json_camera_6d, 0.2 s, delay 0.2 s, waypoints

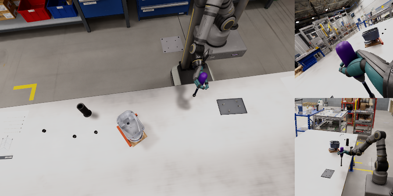R 302 -58 822, 61 78 -12, -79 58 -22, 0, tips 13 39 103, 18 53 103, 4 41 103. Base. Camera 870, -4 -46 -89
{"arm": {"position": [0.302, -0.058, 0.822], "rotation": [0.098, -0.227, -0.969, -0.788, 0.577, -0.216], "gripper": 0.000, "thumb": [0.013, 0.039, 0.103], "index": [0.018, 0.053, 0.103], "middle": [0.004, 0.041, 0.103]}, "base": [0.000, 0.000, 0.000]}

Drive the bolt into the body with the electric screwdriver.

{"arm": {"position": [0.307, -0.061, 0.826], "rotation": [0.136, -0.252, -0.958, -0.678, 0.682, -0.275], "gripper": 0.000, "thumb": [0.013, 0.043, 0.102], "index": [0.017, 0.052, 0.103], "middle": [0.004, 0.039, 0.103]}, "base": [0.000, 0.000, 0.000]}
